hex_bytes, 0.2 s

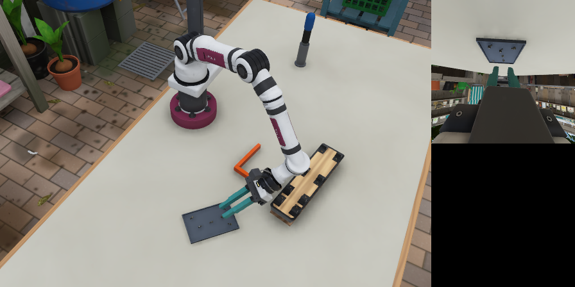R 33 945 523, -77 59 -25, 29 -2 -96, 20. Camera 1764, 0 78 63, 100 -1 0

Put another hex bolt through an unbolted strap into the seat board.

8167E99558417DD7DFBF1
